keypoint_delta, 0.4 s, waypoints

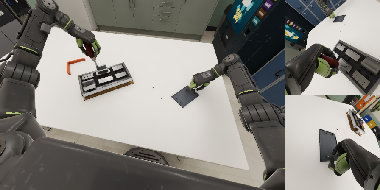R 323 535 398, -6 100 0, -99 -6 -12, 1, tips 18 35 106, 18 59 108, 6 44 74, -10 40 66, -21 39 60. L -269 356 507, -2 100 2, -100 -2 -4, 26, tips 15 -22 124, 24 -62 125, 6 -63 125, -10 -43 56, -22 -42 51. Base. Head 12 56. Camera 557, 0 83 56, 100 0 0

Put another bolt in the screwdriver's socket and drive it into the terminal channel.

R500500500504500500495500499t500501500i500500500m500500500r500500500l500500500 L503507498514500500485499499t502485497i498508497m500505498r500500499l500500500 B500500500
